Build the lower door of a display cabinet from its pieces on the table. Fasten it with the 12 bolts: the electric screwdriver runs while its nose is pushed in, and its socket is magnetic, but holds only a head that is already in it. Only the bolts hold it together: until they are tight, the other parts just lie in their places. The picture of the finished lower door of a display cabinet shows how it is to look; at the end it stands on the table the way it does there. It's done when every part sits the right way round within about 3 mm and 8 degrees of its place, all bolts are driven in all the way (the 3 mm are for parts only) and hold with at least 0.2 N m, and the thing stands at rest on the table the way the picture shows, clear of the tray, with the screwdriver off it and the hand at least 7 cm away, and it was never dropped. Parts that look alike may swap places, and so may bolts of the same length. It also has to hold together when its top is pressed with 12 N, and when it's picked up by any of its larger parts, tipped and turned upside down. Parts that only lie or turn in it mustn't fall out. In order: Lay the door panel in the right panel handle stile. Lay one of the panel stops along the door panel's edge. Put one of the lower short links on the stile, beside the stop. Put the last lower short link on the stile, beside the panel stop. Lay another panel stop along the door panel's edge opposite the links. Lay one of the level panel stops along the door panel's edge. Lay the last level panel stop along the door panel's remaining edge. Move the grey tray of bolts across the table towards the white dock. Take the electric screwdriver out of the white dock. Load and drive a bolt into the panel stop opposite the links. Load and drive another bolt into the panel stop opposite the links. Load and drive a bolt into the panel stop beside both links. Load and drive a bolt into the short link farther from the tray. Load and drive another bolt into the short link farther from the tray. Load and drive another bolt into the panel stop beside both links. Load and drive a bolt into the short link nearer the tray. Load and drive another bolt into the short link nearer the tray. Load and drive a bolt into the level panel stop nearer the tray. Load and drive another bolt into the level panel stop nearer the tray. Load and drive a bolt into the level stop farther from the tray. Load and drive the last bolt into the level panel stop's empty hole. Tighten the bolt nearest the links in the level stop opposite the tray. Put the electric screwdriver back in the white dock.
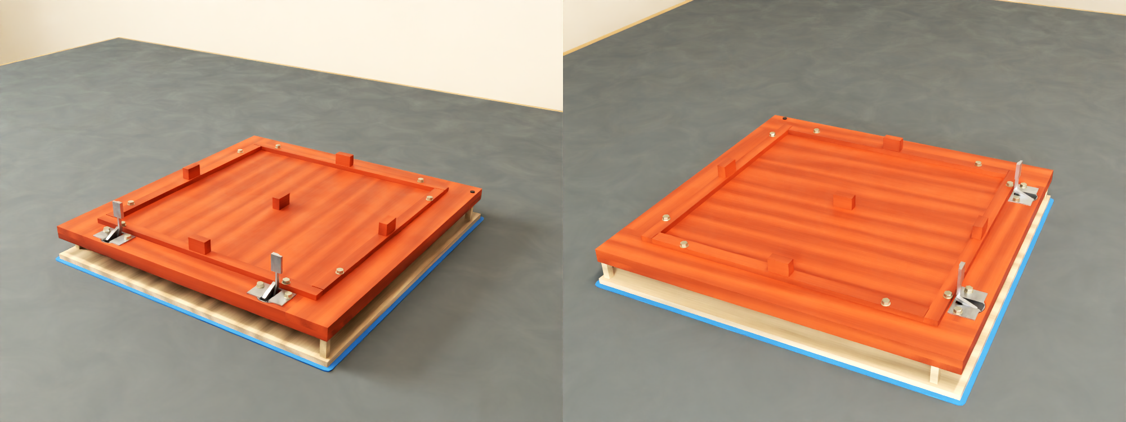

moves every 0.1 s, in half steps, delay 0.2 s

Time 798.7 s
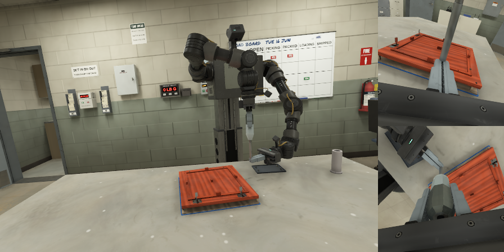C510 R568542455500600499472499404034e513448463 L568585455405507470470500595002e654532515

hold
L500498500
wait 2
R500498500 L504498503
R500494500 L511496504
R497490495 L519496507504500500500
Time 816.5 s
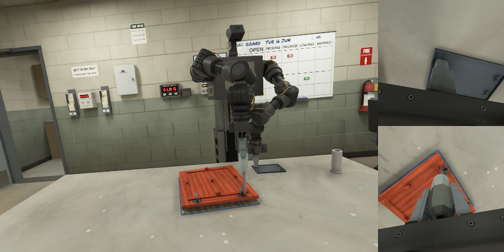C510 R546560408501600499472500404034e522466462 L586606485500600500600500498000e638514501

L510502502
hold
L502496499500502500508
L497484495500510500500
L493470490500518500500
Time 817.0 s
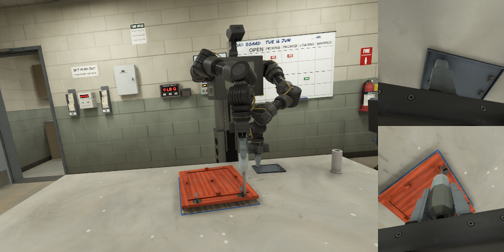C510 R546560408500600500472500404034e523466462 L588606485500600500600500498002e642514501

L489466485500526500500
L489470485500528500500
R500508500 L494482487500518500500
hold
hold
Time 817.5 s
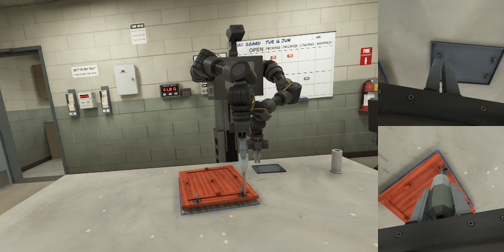C510 R546560408501600500472500404034e523466462 L586599482500600499598500479006e640509498

hold
hold
R500508500e500516500
hold
hold
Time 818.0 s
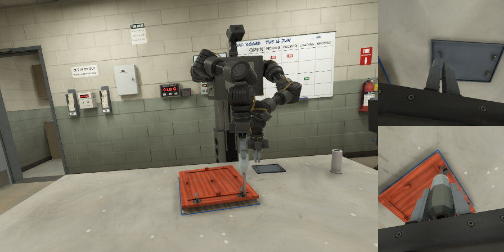C510 R546560408500600500472500404034e523467462 L586599482500600500598500479006e640509498

R498506501 L500500500
hold
hold
hold
hold
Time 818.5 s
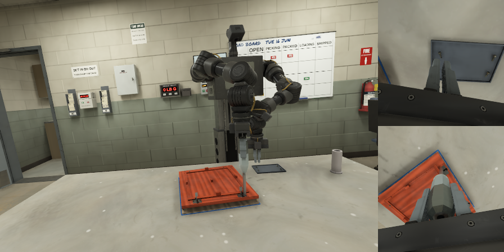C510 R546560408500600500472500404034e523468462 L586599482500600500598500479006e640509498

R500506500
hold
hold
hold
R500508500
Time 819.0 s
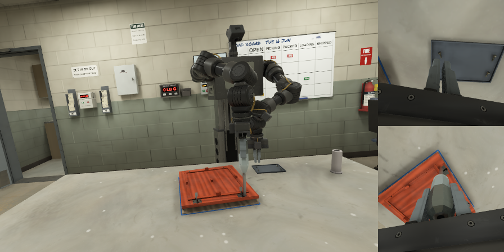C510 R546560408500600500473500404034e523468462 L586599482500600500598500479006e640509498

hold
hold
R500508500
hold
hold
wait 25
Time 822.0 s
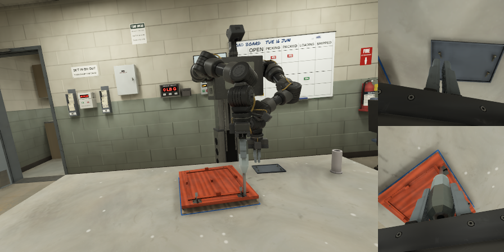C510 R546561408500600500472500404034e523468462 L586599482500600500598500479006e640509498

hold
hold
hold
hold
hold
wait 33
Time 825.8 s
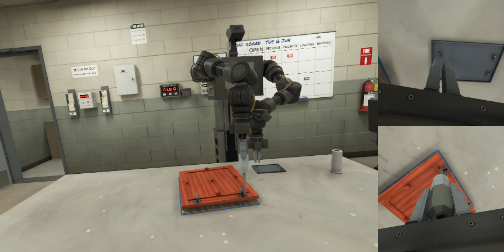C510 R546561408500600500472500404034e523468462 L586599482500600500598500479006e640509498

hold
hold
hold
hold
hold
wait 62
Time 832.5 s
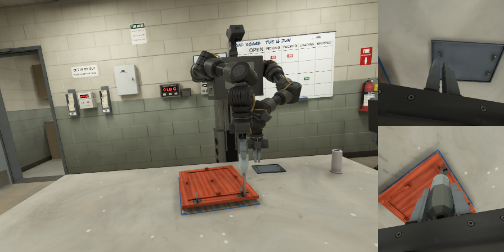C510 R546561408500600500472500404034e523468462 L586599482500600500598500479006e640509498

hold
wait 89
R500506500 L499504498
R500504500 L499510498500496500500
R500498500 L499518498500488500500
R501486502 L499528498500480500500
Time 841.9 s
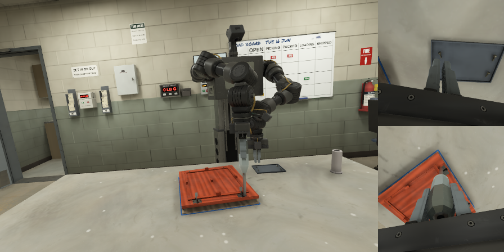C510 R546561408500600500472500404034e523468462 L586600482500600500598500480006e640509498

R501474502 L499532498500478500500
R501456502 L500530500500482500500
R501446502 L500522500500488500500
R501448502 L501514502
R501458502 L503508501
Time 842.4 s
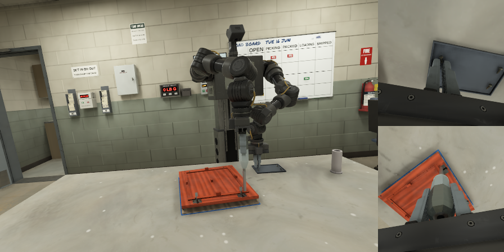C510 R546555408500600500472500404034e521465462 L586607481500600500600500494006e638513501

R500468500
R500480500 L500502500
hold
hold
L500502500500500500497
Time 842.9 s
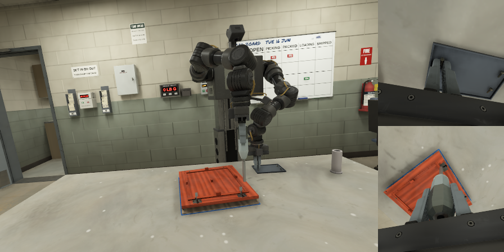C510 R546546408500600500472500404034e520459462 L586608481500600500600500496006e637514501

hold
hold
hold
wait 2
L500502500500500500505
hold
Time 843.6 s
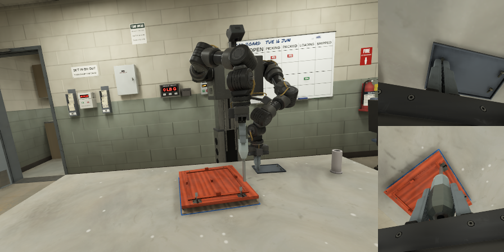C510 R546547408500600500472500404034e520459462 L586608481500600500600500496002e637514501

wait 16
L500500500
L500494500e504492494
L500484500498502501500
L500472500499504503500
L498466501498512505500
L494462496495528509500
L491464491491546513500
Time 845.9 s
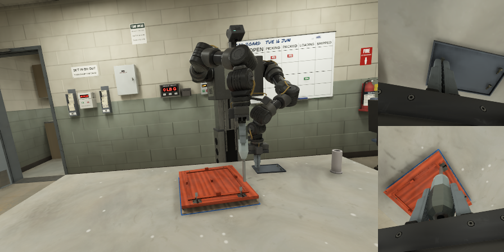C510 R546547408500600500472500404034e520459462 L586604481499600499600501493002e640511499

L490474485486566518500
L487482482482582522500e554474488
L484488481475590523500
L483490479469592524500
L483494479463594524500e556484496
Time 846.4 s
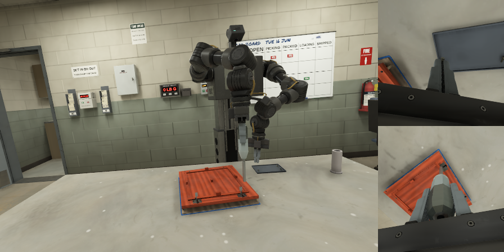C510 R546547408500600500472500404034e520459462 L583597478483598492581510442002e652505496

L483492479457592522500
L483492479451590519500
L485490478449586518500
L486490480441586517500e531490501
L485490478436582515500
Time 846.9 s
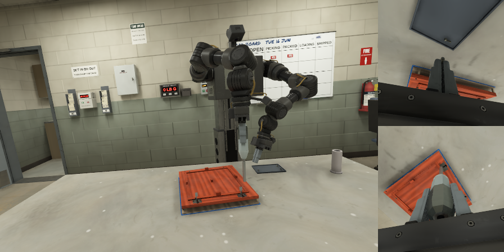C510 R546547408500600500472500404034e520459462 L579595473458589485519492402002e661502496

L485490478432578515500e525512510
L485490478428574512500
L487488482424568512500e524534522
L486488480418566510500e524546528
L487488482416560509500
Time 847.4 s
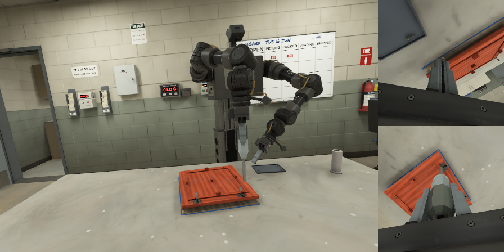C510 R546547408500600500472500404034e520459462 L575592467432570477454435439002e669504498

L489486481412556506500e508542525
L486486480408552506500e503548530
R498496501 L486488480407546504500
L489488481405540505500e486548527
L490486483402534504500
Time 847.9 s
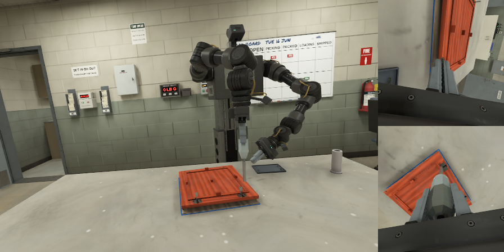C510 R546547408500600500472500404034e520459462 L571589461415545472448419527002e670515504

L491488482402528504500
L490488485404522503500
L491490486417516502500
L493492490435510502500
L495492494454506502500
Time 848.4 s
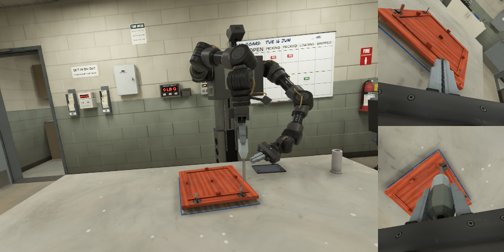C510 R546546408500600500472500404034e520459462 L569586457407520470464465587002e663525509

L496494497470504501500
hold
hold
L500500500500500500500
hold
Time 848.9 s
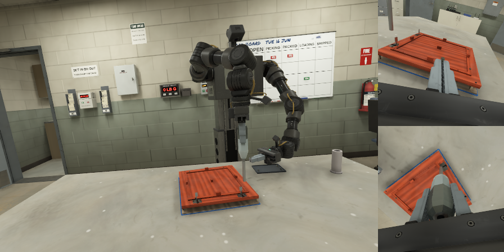C510 R546546408500600500472500404034e520459462 L568585455405507470470500595002e655531514

hold
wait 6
R501496502
R505494511
R511490523
R521484545
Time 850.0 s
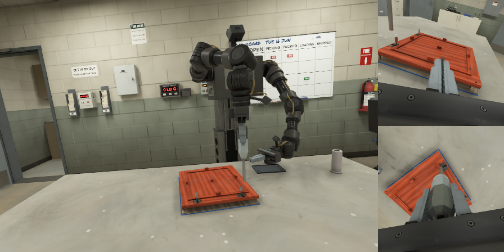C510 R546547408500600500472500404034e520459462 L568585455405507470470500595002e655531514

R530478563
R537472578e461470507
R541468587
R545470590e482462509
R545472585
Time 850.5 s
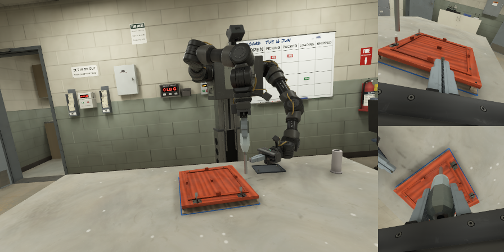C510 R553542423500600499472499404034e510452463 L568585455405507470470500595002e655532514

R543474586e500470504 L501500502
R540474585e507468506
R539476581e516460506
R533480575 Le504502505
R527484556
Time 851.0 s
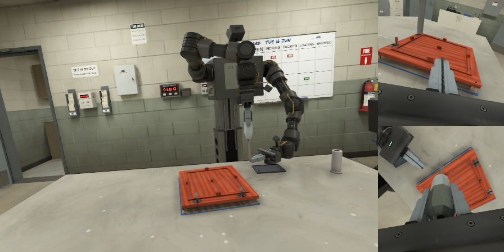C510 R564536444500600499472499404034e510444465 L568585455405507470470500595002e655532514

R518492538
R510494517
hold
R501498502
hold
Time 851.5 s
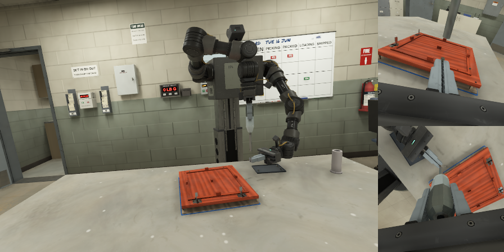C510 R569533455500600499472499404034e513442465 L568585455405507470470500595002e656532515

hold
hold
hold
hold
hold
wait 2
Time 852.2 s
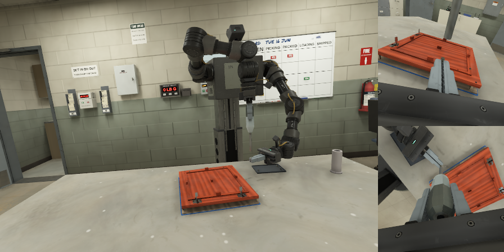C510 R569533455500600500472500404034e513442465 L568585455405507470470500595002e656532515

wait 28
R499504503
R499516503
R499528503
R500534500e506520495
R500530500
R499520503
R500512504 L501498502
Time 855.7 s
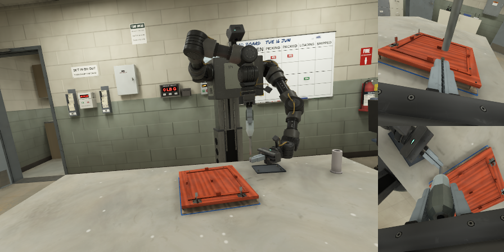C510 R569540455500600500472500404034e514446464 L568585455405507470470500595002e656532515

R501506502
R501508502
R501510502
R499508503
R498506501
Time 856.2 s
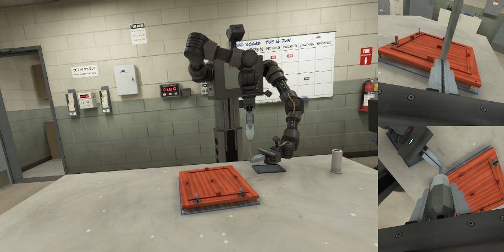C510 R569542455501600500472500404034e514448463 L568585455405508470470500595002e656531515

R498502501
R499500503
R499496503
R499494503
hold
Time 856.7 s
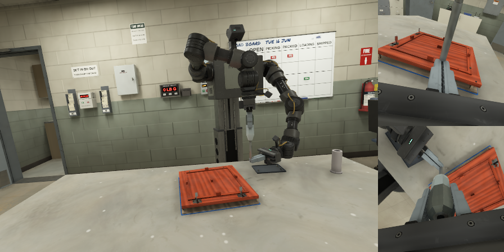C510 R569543455500600500472500404034e514448463 L568585455405508470470500595002e656531514

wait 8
L500498500
hold
hold
hold
L500498500499500503500
hold
hold
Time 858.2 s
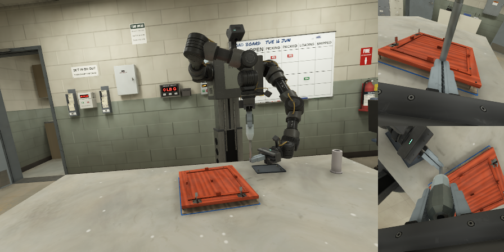C510 R569542456501600499472499404034e513448463 L568585455405508470470500595002e656531514

L501498502
hold
hold
hold
hold
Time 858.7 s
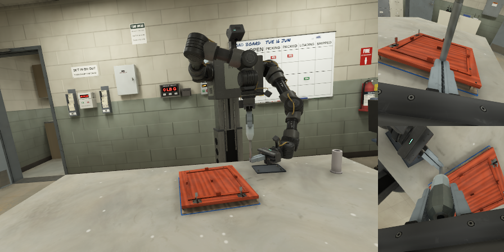C510 R569542456501600499472499404034e513448463 L568585455405507470470500596002e655532515

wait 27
L500500500500500500515
L500500500500500500506
hold
hold
hold
hold
hold
hold
R500496500 L503498501
R500494500 L508498503
R500492500 L513496505
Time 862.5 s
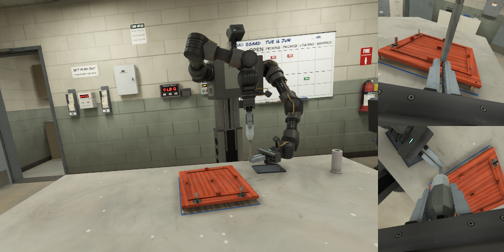C510 R569543456500600499472500404034e513448463 L568585455405507470470500596006e655532515

R497488495 L520498508506498499500
R492484484 L527500511517498499500
R481486465 L534502511532496498500
R470494446 L533502509548492499500
R459504427e481500502 L533504509570486498500
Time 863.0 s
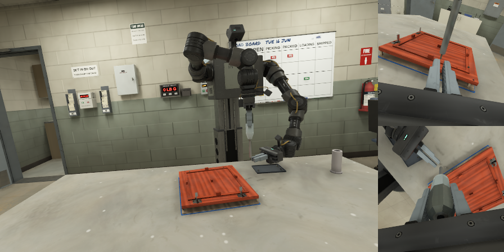C510 R568541454500600500472500404034e513447464 L572585456405509470469495595006e661530514

R452512417 L530506508583482498500
R446514410 L530506508591476497500
R448516414 L528508509596472497500e544454481
R455520424 L528508509595466495500
R465526439 L527508510590462495500
